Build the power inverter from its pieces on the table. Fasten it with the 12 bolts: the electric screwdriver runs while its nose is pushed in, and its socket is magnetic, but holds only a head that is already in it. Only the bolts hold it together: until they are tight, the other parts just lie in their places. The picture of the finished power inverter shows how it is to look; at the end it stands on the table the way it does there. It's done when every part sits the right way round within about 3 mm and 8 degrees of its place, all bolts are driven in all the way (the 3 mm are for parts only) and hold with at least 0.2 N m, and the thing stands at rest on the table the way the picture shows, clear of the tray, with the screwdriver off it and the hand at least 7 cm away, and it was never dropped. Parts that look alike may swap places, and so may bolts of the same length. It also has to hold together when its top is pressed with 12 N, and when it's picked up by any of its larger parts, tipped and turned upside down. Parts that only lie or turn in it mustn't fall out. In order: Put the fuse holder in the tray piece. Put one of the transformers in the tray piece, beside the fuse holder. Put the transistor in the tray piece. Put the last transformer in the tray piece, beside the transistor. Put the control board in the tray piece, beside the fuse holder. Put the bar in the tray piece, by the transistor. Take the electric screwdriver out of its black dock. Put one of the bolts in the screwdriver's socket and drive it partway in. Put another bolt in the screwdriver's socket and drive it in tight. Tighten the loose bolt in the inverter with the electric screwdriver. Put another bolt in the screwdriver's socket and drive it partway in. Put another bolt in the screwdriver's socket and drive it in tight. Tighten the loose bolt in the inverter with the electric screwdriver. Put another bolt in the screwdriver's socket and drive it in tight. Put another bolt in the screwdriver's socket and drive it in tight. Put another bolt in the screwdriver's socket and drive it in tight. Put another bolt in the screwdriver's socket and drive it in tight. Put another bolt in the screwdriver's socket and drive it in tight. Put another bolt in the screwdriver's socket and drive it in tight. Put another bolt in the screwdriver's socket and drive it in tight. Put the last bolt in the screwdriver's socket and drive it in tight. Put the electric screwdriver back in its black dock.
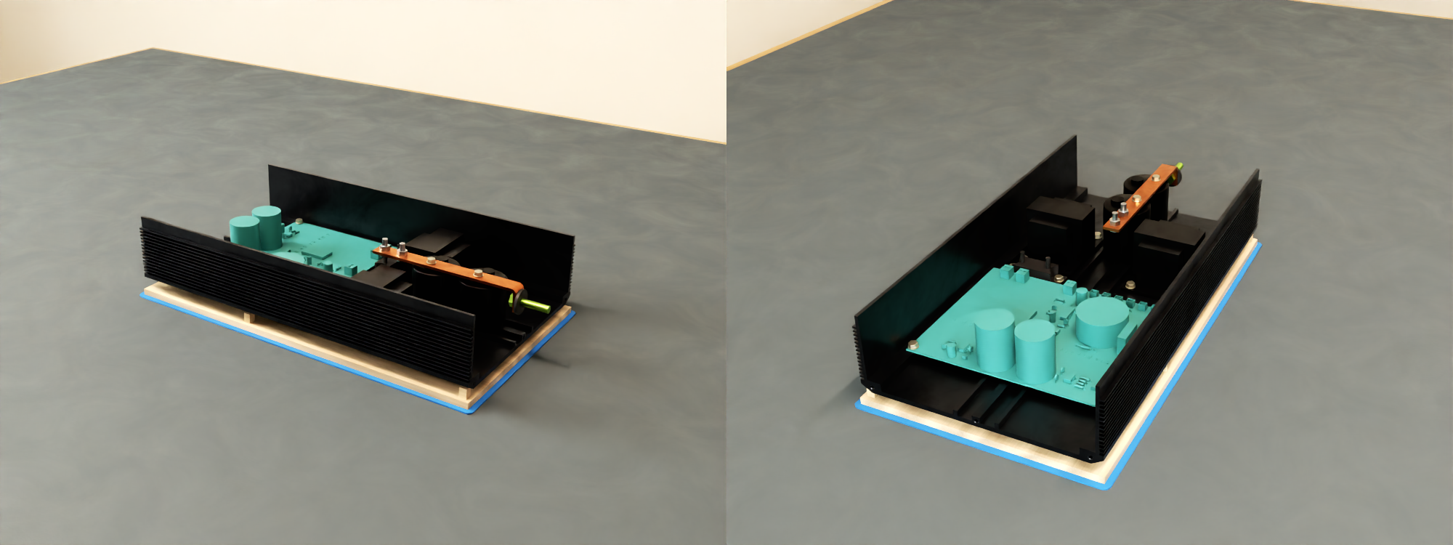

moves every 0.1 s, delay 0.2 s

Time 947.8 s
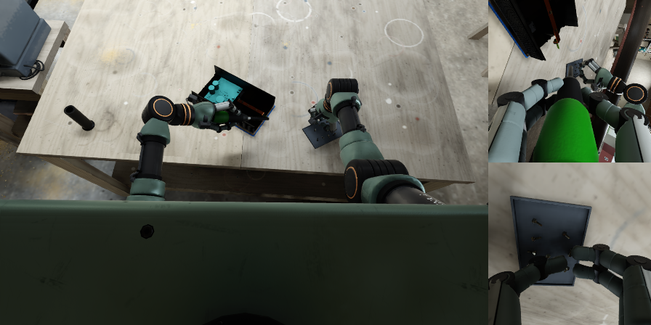C569 R572701370506599514439493579004t500489629i512510631m488511631e566618286 L492665354578555530548417529020t500520645i512485646m488483646e446630256

hold
hold
hold
hold
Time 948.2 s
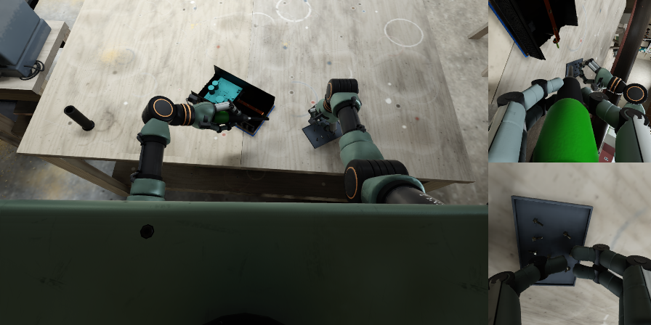C569 R572701370506599514439493579004t500489629i512510631m488511631e566618286 L492666354578555530548417529020t500520645i512485646m488483646e446630256

hold
hold
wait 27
R499502499
R498505498
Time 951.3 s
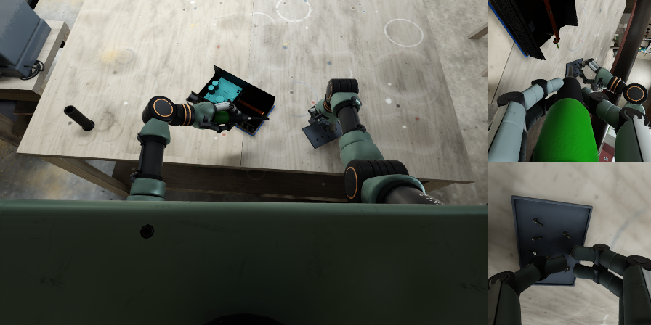C569 R572701370506599514439493579004t500489629i512510631m488511631e566618286 L492666354578555530548417529020t500520645i512485646m488483646e446630256

R497509498500499500500
R496513499
R496513499500499500500
R497511499
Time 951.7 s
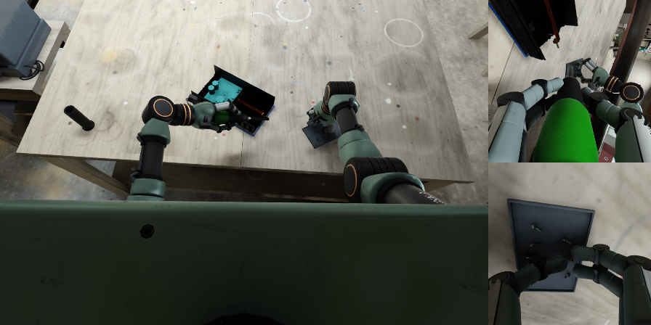C569 R571706370506599513438493578004t500489629i512510631m488511631e565617289 L492666354578555530548417529020t500520645i512485646m488483646e446630256

R499507498
R500503498
hold
hold
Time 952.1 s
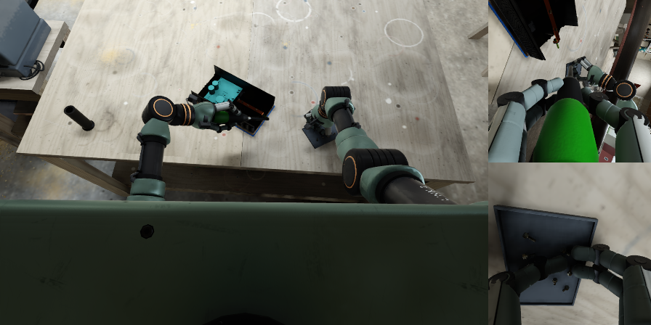C569 R571709370505599513438493578004t500489629i512510631m488511631e564615291 L492666354578555530548417529020t500520645i512485646m488483646e446630256

hold
R500499499
hold
hold
hold
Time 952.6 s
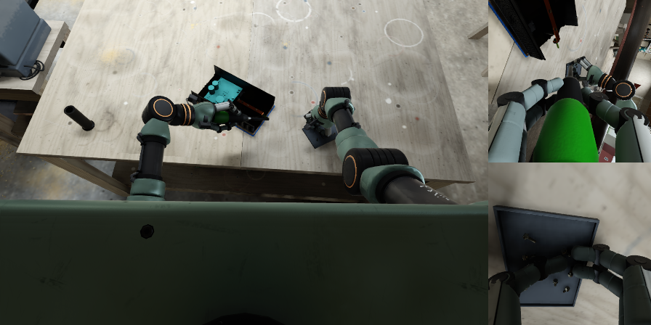C569 R571710370505599513438493578004t500489629i512510631m488511631e564615291 L492666354578555530548417529020t500520645i512485646m488483646e446630256

R500499498
R500502498
R500503499
R500502499
Rt500505500i500496500m500495500
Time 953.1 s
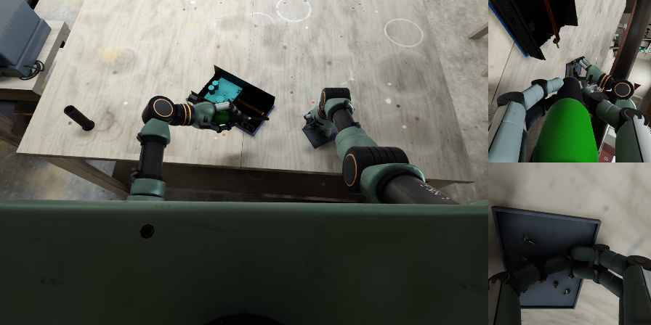C569 R571711370505599514438493578004t500489629i512509630m488511631e564614293 L492665354578555530548417529020t500520645i512485646m488483646e446630257

Ri500496501
R500501498m500495500
Rt500499500i500500501m500499499
Rt500502498i500498499m500497498
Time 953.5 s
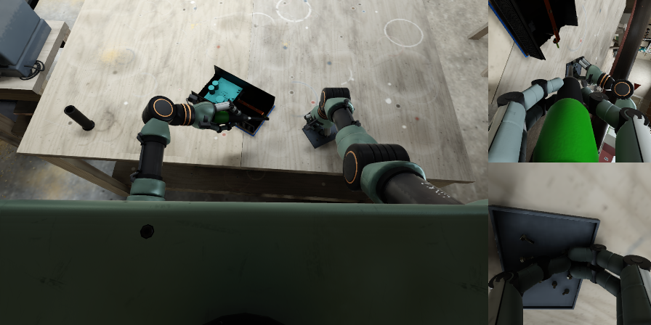C569 R571711371505599514438493578000t500493629i512506629m488506631e565613293 L492666354578555530548417529020t500520645i512485646m488483646e446630257

Rt500505497i500496498m500495497
Rt500507496m500495497
Rt500503499i500498500m500498499
Rt500501500i500500501m500500501
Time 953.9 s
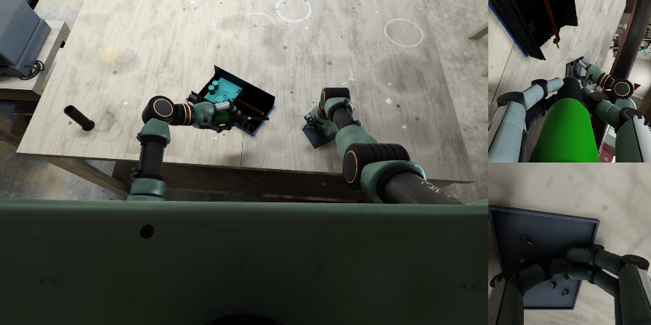C569 R571711371505599514438493578000t500495628i512504628m488503629e564613293 L492666354578555530548417529020t500520645i512485646m488483646e446630257

hold
R500497497
R500493497m500499500
R500487498i500499500
